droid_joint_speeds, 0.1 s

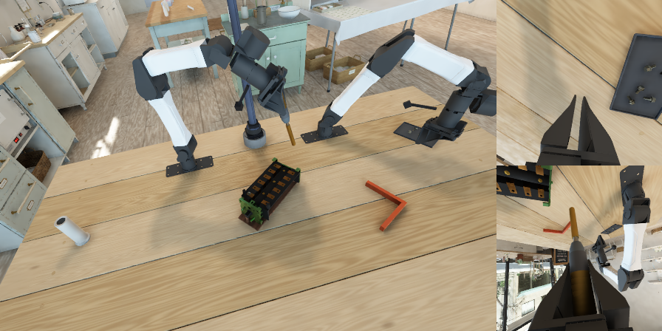R joints 67 -7 90 45 91 1, 212 58 274, 32 73 -61, -92 40 0, 30. L joints -51 29 83 73 81 -27, 281 561 58, 8 -16 -98, -40 90 -18, 12. Camera 820 -148 682, -70 9 -70, 23 97 -11

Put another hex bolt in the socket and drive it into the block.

[0.00, 0.00, 0.00, 0.00, 0.00, 0.00, 0.67, -0.37, 0.08, -0.23, -0.05, 0.29, -0.43, 0.84]
